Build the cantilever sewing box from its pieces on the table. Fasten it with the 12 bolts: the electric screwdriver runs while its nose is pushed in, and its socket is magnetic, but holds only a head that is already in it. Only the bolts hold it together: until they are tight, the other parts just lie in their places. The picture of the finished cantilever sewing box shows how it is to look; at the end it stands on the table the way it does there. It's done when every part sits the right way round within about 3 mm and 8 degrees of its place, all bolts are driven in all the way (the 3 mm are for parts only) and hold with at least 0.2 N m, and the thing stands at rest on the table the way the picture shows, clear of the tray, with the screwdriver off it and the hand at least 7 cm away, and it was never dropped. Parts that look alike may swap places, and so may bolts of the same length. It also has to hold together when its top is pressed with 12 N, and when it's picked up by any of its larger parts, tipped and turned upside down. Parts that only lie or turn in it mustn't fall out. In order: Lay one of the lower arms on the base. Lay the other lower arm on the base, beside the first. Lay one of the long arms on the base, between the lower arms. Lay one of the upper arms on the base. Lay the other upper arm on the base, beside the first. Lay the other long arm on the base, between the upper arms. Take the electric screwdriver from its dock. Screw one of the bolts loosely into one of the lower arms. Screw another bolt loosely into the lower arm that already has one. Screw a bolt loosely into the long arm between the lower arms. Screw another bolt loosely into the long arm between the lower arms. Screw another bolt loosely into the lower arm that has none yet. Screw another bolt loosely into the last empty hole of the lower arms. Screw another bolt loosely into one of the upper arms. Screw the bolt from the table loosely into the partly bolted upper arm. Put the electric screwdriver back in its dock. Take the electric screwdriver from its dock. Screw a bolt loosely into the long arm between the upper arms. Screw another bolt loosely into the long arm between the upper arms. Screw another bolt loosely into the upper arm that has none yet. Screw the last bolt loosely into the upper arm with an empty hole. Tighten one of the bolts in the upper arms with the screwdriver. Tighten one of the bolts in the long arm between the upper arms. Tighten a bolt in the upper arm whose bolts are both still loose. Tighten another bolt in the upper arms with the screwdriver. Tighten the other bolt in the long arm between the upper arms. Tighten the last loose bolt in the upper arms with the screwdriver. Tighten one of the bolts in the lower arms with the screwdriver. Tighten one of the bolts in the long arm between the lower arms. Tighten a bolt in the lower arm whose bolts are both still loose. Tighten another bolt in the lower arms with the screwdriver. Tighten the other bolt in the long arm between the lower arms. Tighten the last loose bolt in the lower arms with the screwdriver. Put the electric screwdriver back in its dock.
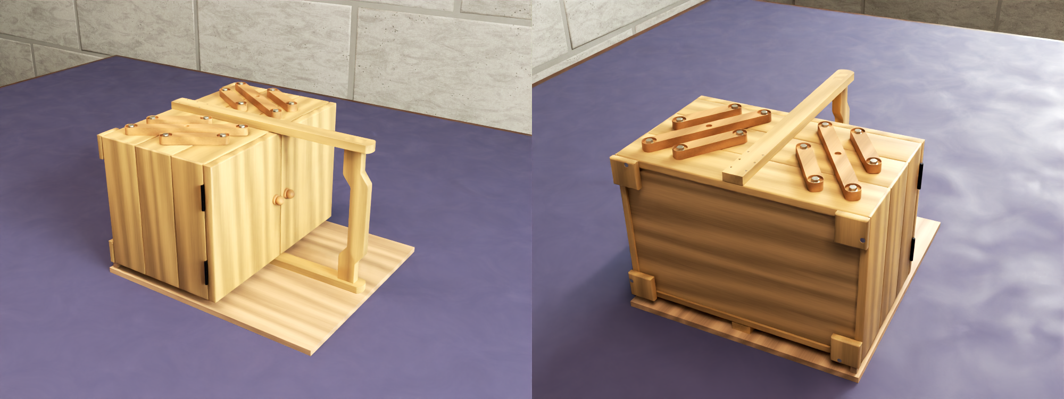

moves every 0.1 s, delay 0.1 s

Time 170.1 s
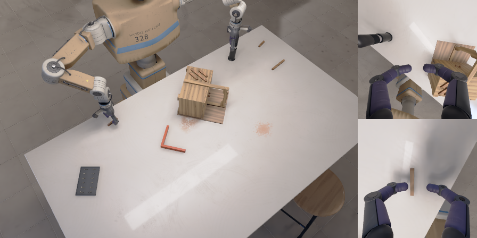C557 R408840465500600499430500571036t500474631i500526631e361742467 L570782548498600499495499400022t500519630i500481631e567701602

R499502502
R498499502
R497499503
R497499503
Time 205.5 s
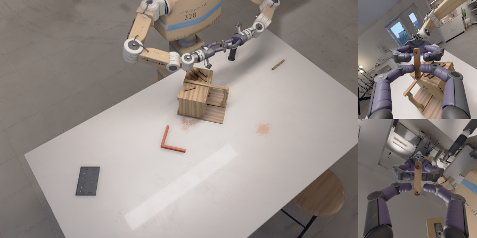C557 R559763535582499557450546573022t500481630i500519631e444749507 L556769531419503441450549571007t500512629i500488630e634771627

hold
Rt500503501i500498500
Rt500506501i500495500
hold
Rt500504500i500495500 Lt500493496
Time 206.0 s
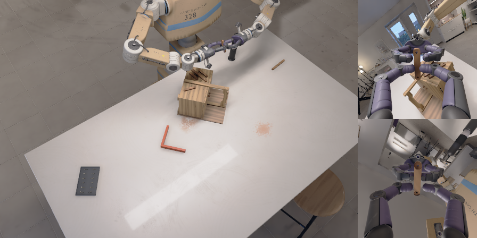C557 R559763535582499557450546573015t500485630i500517631e444749507 L556769531419503441450549571007t500512629i500488630e634771627

Rt500498500i500495500
Ri500495500
Rt500499499i500499499
Rt500504498i500495497
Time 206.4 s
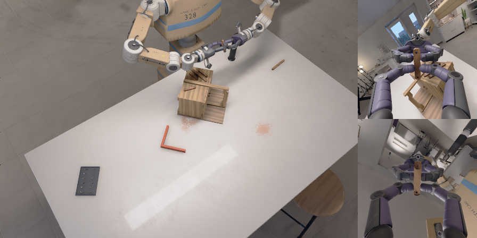C557 R559763535582499557450546573011t500484631i500512631e444749507 L556769531419503441450549571007t500512629i500488630e634771627

Rt500508496i500490494
Rt500509495i500487492
hold
Rt500508496i500487493
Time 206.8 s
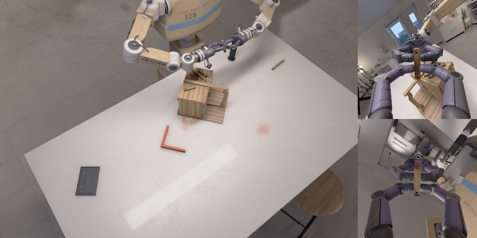C557 R559763535582499557450546573007t500487629i500511629e444749507 L556769531419503441450549571007t500512629i500488630e634771627

hold
hold
Lt500494497i500510494
Lt500498499i500504498
Lt500501500i500499500
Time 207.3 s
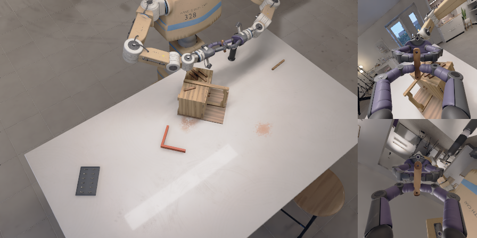C557 R559763535582499557450546573007t500487629i500511630e444749507 L556769531419503441450549571007t500512629i500489630e634771627

Lt500503500i500497500
Lt500505500i500495500
Lt500507501i500494500
Lt500505500
